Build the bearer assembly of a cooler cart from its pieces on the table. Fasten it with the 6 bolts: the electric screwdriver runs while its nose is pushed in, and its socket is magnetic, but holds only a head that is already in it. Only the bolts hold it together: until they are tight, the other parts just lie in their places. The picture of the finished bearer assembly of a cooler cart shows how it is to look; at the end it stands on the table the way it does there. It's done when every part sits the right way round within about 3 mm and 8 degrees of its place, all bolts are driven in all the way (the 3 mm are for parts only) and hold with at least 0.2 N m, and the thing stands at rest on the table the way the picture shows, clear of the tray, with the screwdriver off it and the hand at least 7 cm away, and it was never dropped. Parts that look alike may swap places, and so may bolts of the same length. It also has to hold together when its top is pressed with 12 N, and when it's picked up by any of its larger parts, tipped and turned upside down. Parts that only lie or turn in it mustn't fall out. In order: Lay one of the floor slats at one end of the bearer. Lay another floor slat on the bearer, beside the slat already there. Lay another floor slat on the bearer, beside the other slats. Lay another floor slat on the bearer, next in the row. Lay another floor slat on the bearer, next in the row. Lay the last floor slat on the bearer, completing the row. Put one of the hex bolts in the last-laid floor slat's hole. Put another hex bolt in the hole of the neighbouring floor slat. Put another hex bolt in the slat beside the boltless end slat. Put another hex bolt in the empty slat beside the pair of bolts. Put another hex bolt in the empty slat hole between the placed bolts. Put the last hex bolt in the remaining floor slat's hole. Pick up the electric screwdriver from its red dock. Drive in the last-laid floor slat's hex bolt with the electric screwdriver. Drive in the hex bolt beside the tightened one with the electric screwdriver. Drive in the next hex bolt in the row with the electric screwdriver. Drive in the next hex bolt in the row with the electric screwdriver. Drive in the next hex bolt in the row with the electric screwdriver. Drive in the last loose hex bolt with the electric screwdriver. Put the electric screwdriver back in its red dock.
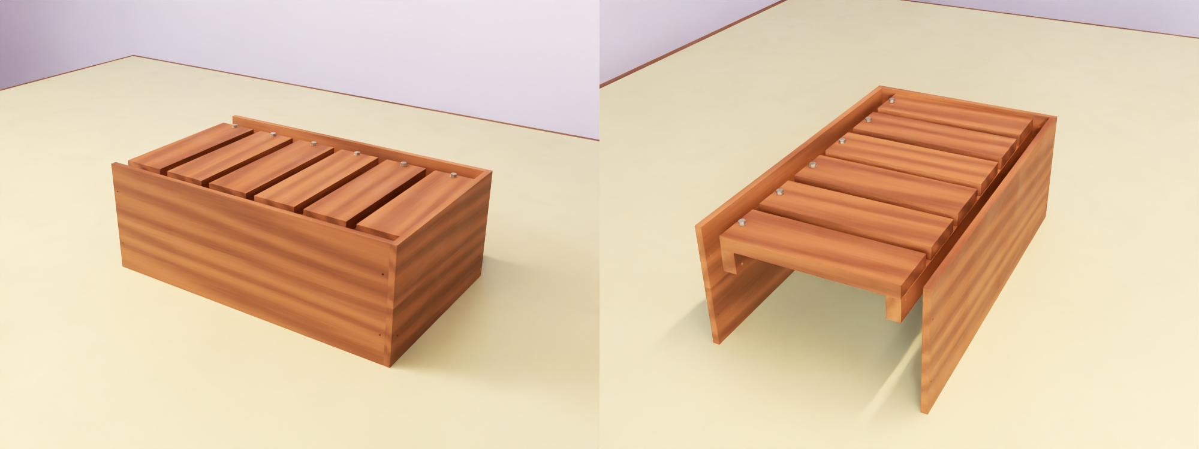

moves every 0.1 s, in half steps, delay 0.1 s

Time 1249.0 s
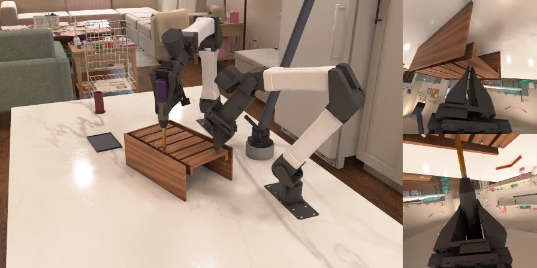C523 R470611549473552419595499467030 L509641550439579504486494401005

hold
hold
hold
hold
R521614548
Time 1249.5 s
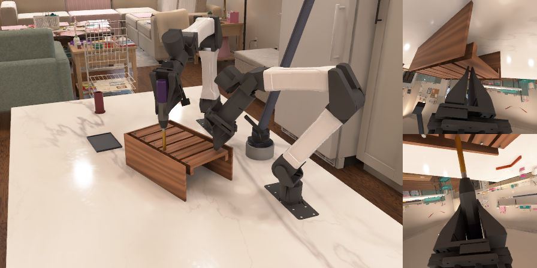C523 R470611549473552419595499467030 L509641550439579504486494401005

hold
hold
hold
R523614547
hold
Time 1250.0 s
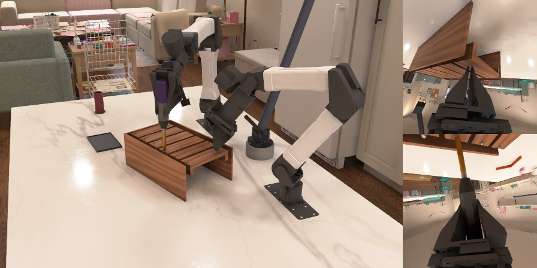C523 R470612549473552419595499467030 L509641550439579504486494401005

hold
hold
R522614550
hold
hold
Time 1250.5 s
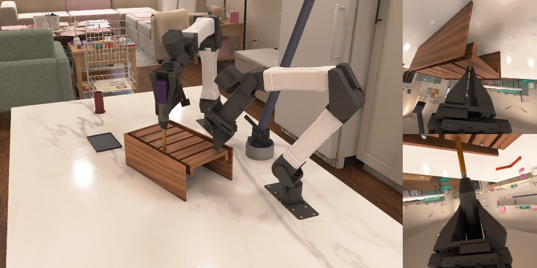C523 R470612549473552419595499468030 L509641550439579504486494401005

hold
hold
hold
hold
hold
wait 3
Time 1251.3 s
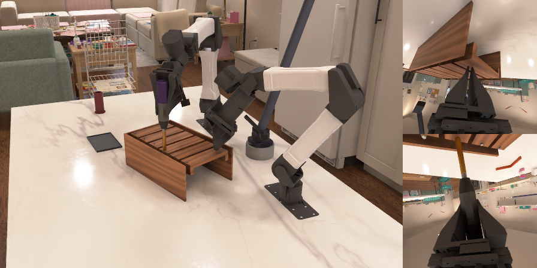C523 R470612549473552419595499468030 L509641550439579504486494401005

hold
hold
hold
hold
hold
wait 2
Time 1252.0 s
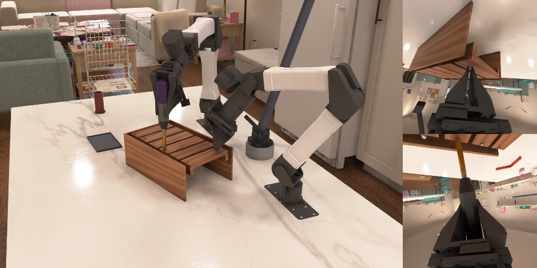C523 R470612549473552419595499468030 L509641550439579504486494401005

hold
hold
hold
hold
hold
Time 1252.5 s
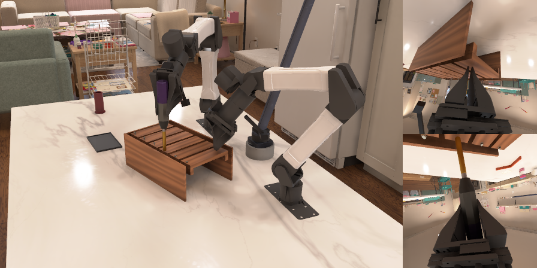C523 R470612549473552419595499468030 L509641550439579504486494401005

hold
hold
hold
hold
hold
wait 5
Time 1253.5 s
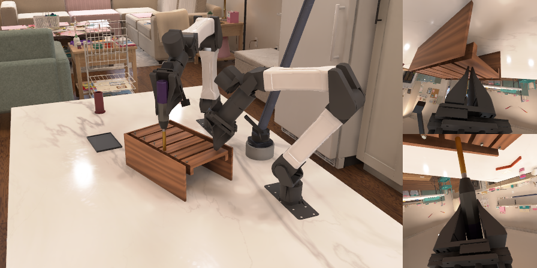C523 R470612549473552419595499468030 L509641550439579504486494401005

hold
hold
hold
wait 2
R520606546540498486500
R510564526526494490500
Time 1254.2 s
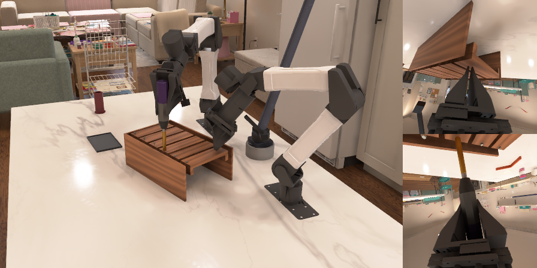C523 R470612549473552419595499468030 L509641550439579504486494401005

R500512506508490498500
R495440485483490505500
R491378469462492514500
R489364466457496517500
R489366466459496517500
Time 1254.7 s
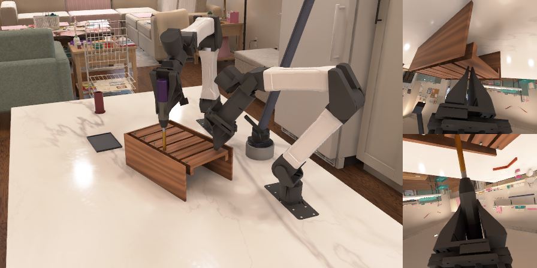C523 R470609549476550417596499472030 L509641550439579504486494401005

R490396476470498511500
R496430487483498507500
R498458492493498504500
R496470493494498502500
R494468487490498503500
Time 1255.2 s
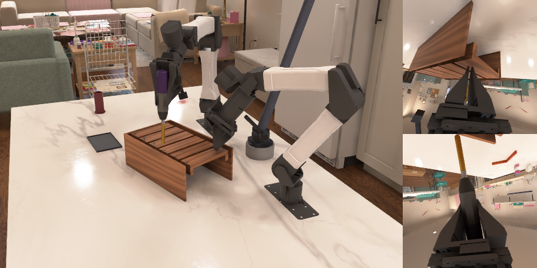C523 R470604549476549416596499472030 L509641550439579504486494401005

hold
R492448481
hold
hold
hold
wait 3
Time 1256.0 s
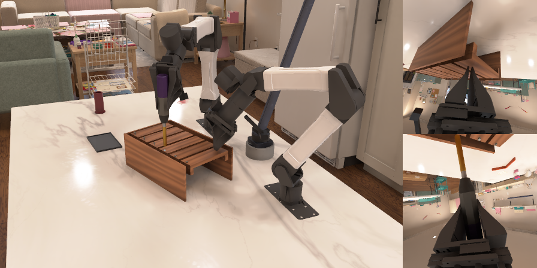C523 R470607549477552418596499473030 L509641550439579504486494401005

hold
hold
hold
hold
hold
hold
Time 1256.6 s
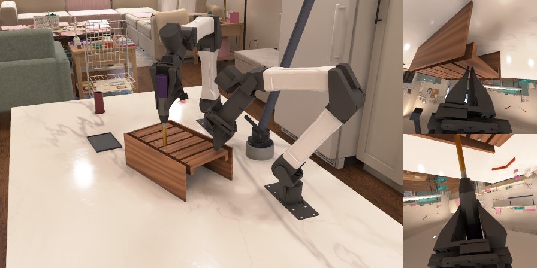C523 R470607549477552418596499473030 L509641550439579504486494401005

hold
hold
hold
hold
hold
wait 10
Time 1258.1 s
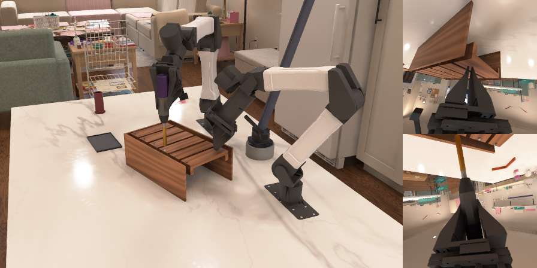C523 R470607549477552418596499472030 L509641550439579504486494401005

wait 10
R492442488481500508500
R491438497481504506500
R485436505479508506500
R476432511479510506500
R467428523478514509500
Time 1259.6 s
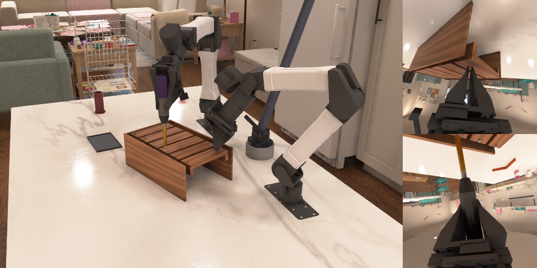C523 R469607551476553419595498470030 L509641550439579504486494401005

R457422530478520509500
R456422533476520510500
R457422524474518510500
R467428514474514512500
R477432501
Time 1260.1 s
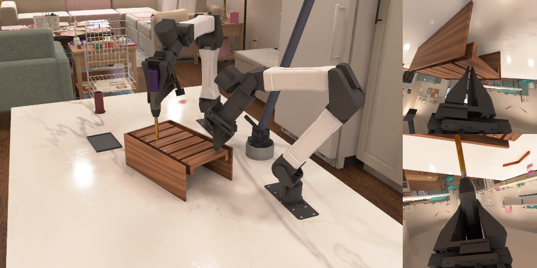C523 R461604558466552422591498459030 L509641550439579504486494401005

R484436495
R487436491476504510500
hold
hold
hold
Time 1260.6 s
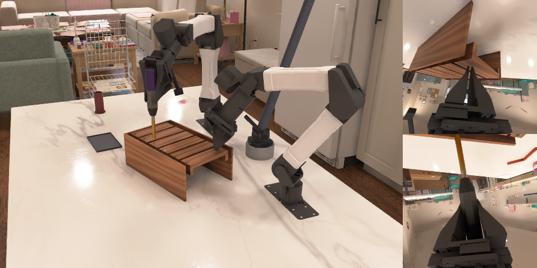C523 R460605559464552422590498457030 L509641550439579504486494401005

hold
hold
hold
hold
hold
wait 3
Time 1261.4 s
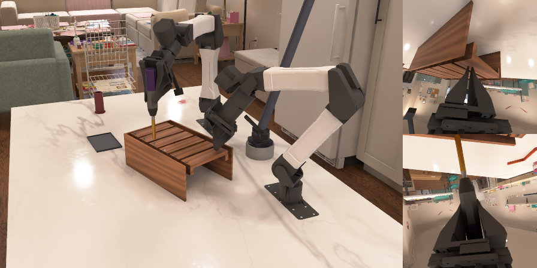C523 R460605559464552422590498457030 L509641550439579504486494401005

hold
hold
hold
hold
hold
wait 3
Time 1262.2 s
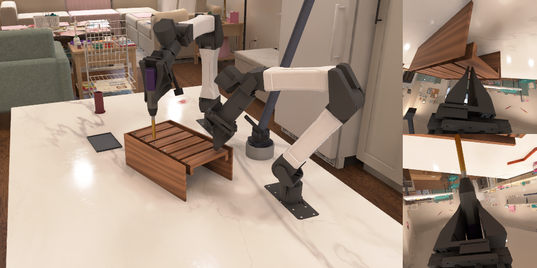C523 R460605559464552422590498457030 L509641550439579504486494401005

hold
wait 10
R491434490476502511500
R491438490477500513500
R491442490
R490444488
